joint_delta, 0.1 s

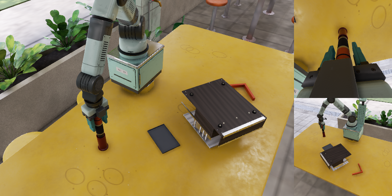R joints 64 39 -10 111 11 32 -72, 140 -463 163, -1 0 -100, -16 -99 0, 52. Camera 673 -879 911, -42 60 -68, 82 57 0

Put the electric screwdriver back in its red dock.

R502500501501501499499500
